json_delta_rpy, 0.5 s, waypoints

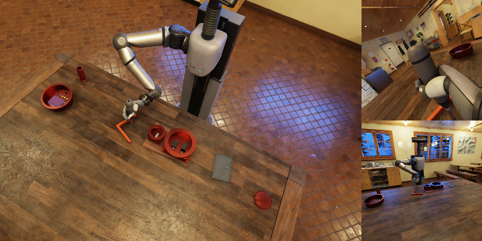R 522 -171 170, 93 30 -20, 30 -95 -2, 0, tips 14 41 101, 18 47 105, 4 46 104, -11 46 104. Base. Camera 977 258 1168, -50 -17 -85, -47 88 10

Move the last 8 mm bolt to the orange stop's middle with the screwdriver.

{"arm": {"position": {"x": 0.9, "y": -1.7, "z": 14.4}, "rotation": {"roll": -0.1, "pitch": 0.2, "yaw": 0.0}, "thumb": {"thumb_x": 2.8, "thumb_y": 7.8, "thumb_z": -3.7}, "index": {"index_x": -1.2, "index_y": -8.9, "index_z": -4.2}, "middle": {"middle_x": 0.0, "middle_y": -0.1, "middle_z": 0.0}, "ring": {"ring_x": 0.0, "ring_y": -0.4, "ring_z": -0.1}}}
